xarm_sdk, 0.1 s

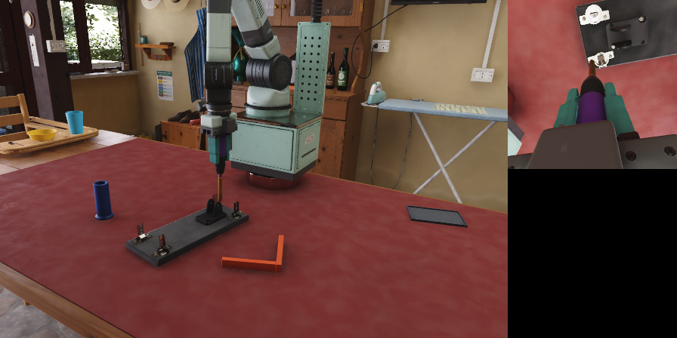R 312 -10 926, 0 1 -100, 99 -16 0, 30. Camera 1125 572 1240, -82 -47 -33, -51 86 2
arm.set_servo_cartesian([311.8, -10.3, 926.2, 180.0, -0.4, 80.6])
arm.set_gripper_position(270)

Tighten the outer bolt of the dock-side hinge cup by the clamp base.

arm.set_servo_cartesian([311.8, -10.3, 926.9, 180.0, -0.4, 80.6])
arm.set_gripper_position(4)
